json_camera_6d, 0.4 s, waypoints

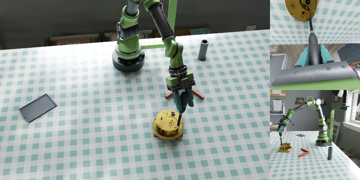R 191 59 1251, 23 93 28, 92 -30 25, 39. Camera 1974, 0 -65 -76
{"arm": {"position": [0.191, 0.059, 1.251], "rotation": [-0.314, -0.199, 0.928, 0.922, -0.297, 0.248], "gripper": 0.039}}

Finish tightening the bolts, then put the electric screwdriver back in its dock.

{"arm": {"position": [0.191, 0.062, 1.256], "rotation": [-0.314, -0.199, 0.928, 0.922, -0.296, 0.248], "gripper": 0.029}}
